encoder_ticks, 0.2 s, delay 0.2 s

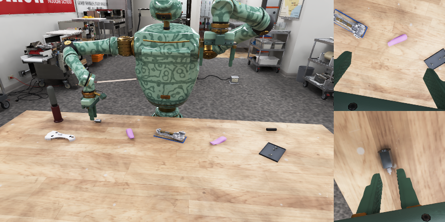R joints 101 81 -114 124 -129 82 -67, 375 -374 792, 0 0 -100, 100 -2 0, 24. L joints 142 47 -103 103 164 -125 100, 456 233 1124, 0 0 -100, 0 100 0, 110. Torso joints 244. Base. Camera 1311 99 1326, -89 -7 -45, -8 100 1
3199,2973,747,3462,586,2987,1289,24,3661,2586,882,3224,3913,622,3185,110,244,0,0,2048

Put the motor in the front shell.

3175,2960,741,3446,580,2953,1307,24,3661,2586,882,3224,3913,622,3185,110,244,0,0,2048
